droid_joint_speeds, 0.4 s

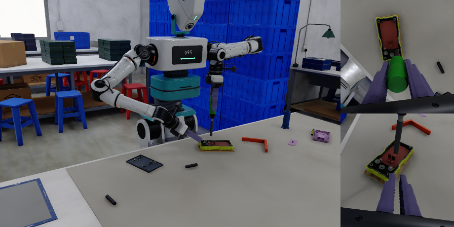R joints 34 60 -64 107 -69 41 -70, 392 -105 845, 9 81 -58, 99 -11 0, 10. L joints 102 11 -97 99 -79 83 -34, 390 -18 991, 0 -1 -100, 87 -50 0, 32. Torso joints 394. Base. Camera 1413 -984 1401, -78 54 -31, 56 83 3

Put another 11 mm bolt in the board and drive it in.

[0.44, 0.17, -0.29, 0.40, -1.29, 0.41, 1.65, 0.92, -0.14, -0.01, -0.12, 0.01, -0.16, -0.13, 0.02, 1.00, 0.000, 0.000, 0.000, 0.000]
